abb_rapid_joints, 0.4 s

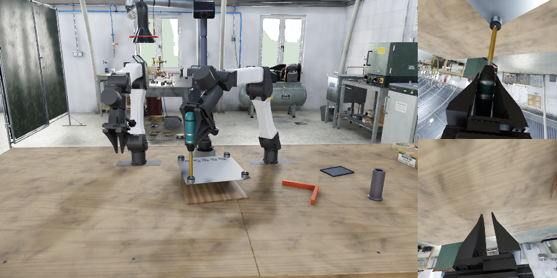R joints -6 -16 115 60 90 0, 305 -323 139, 37 -3 -93, 9 100 0, 18. L joints 41 25 66 38 90 1, 466 -56 215, 59 -51 -62, 65 76 -1, 33. Camera 1451 -45 502, -96 4 -27, 4 100 0
T_ROB_R: MoveAbsJ [-5.5,-16.3,114.6,60.2,89.8,-0.2], vmax, fine, tool0;
T_ROB_R: g_MoveTo 17.8;
T_ROB_L: MoveAbsJ [41.3,24.6,66.3,37.7,90.3,0.7], vmax, fine, tool0;
T_ROB_L: g_MoveTo 32.8;

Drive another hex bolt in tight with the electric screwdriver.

T_ROB_L: MoveAbsJ [41.3,24.3,67.5,36.5,90.2,0.7], vmax, fine, tool0;
T_ROB_L: g_MoveTo 22.8;
